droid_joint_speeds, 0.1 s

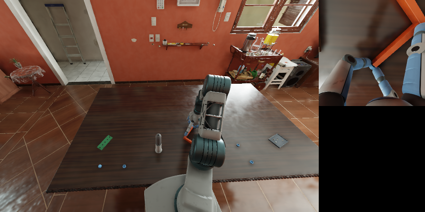R joints 29 -4 43 108 -1 32 -64, 540 -228 19, -2 3 -100, 76 65 0, 13, tips 0 -16 157, 119 0 143, 0 16 157, -116 0 145. Torso joints 591. Base. Head -11 44. Camera 20 148 807, 70 -13 -70, -19 -98 0

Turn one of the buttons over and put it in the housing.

[-0.04, 0.00, 0.13, -0.28, 0.02, 0.01, 0.03, 1.00, 0.000, 0.000, 0.000, 0.000, 0.000, 0.000, 0.000, 0.000, 0.000, 0.000, 0.000, 0.000, 0.000, 0.000, 0.000, 0.00, 0.00, 0.00]
